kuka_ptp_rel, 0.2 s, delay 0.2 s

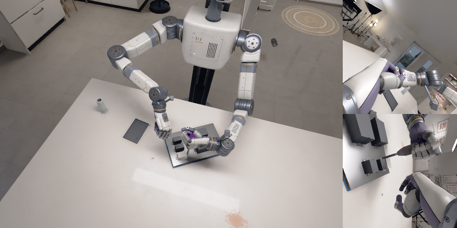R joints 79 39 -88 104 46 -54 5, 622 -102 904, 44 -28 -85, 49 87 -3, 4, tips 18 34 106, 18 61 108, 7 44 74, -10 40 66, -21 39 59. L joints 38 13 -21 69 119 -66 0, 592 4 994, -48 -87 4, -86 46 -22, 0, tips 37 -65 102, 20 -36 70, 5 -34 71, -9 -29 69, -21 -28 68. Torso joints 653. Base. Camera 1045 81 1784, -54 -16 -83, -30 95 2

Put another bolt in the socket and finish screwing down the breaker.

R: GRIP(3.4)
L: PTP_REL {A1 0.08, A2 -0.26, A3 -0.11, A4 -0.12, A5 -0.16, A6 0.16, A7 -0.03}
